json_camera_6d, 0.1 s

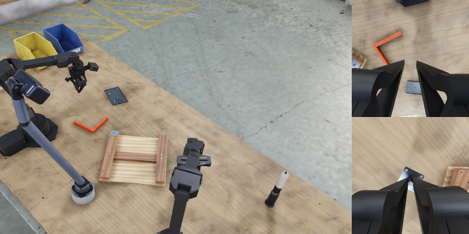R 71 263 1546, -10 72 69, -99 -2 -12, 7. L -507 -142 1749, -10 72 69, -55 -62 56, 21. Camera 1339, 10 -72 -69
{"right": {"position": [0.071, 0.263, 1.546], "rotation": [0.069, 0.696, -0.715, -0.993, -0.023, -0.117], "gripper": 0.007}, "left": {"position": [-0.507, -0.142, 1.749], "rotation": [-0.827, 0.324, -0.460, -0.553, -0.619, 0.558], "gripper": 0.021}}

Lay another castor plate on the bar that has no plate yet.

{"right": {"position": [0.024, 0.253, 1.549], "rotation": [0.222, 0.693, -0.686, -0.970, 0.086, -0.227], "gripper": 0.000}, "left": {"position": [-0.506, -0.142, 1.749], "rotation": [-0.827, 0.325, -0.458, -0.552, -0.619, 0.559], "gripper": 0.020}}
